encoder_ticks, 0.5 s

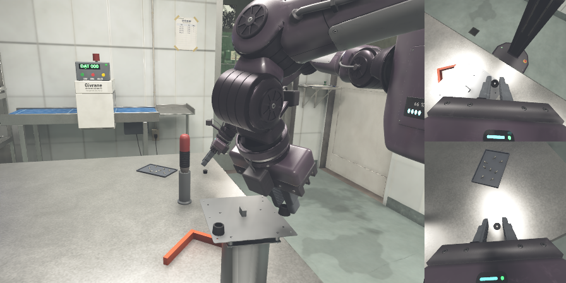R joints 3 99 -57 74 -3 13 111, 391 -727 54, 54 -18 -82, -34 -94 -2, 30. L joints 112 16 -117 81 -68 58 6, 447 18 238, -49 -29 -82, -49 87 -1, 17. Torso joints 711. Base. Camera 681 395 447, -26 -93 -25, -96 27 3
2080,3177,1399,2891,2019,2197,3309,30,3319,2235,712,2973,1278,2708,2114,17,711,0,0,2048

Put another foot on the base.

2075,3142,1407,2864,2015,2186,3287,30,3297,2228,703,2962,1285,2699,2113,0,711,0,0,2048
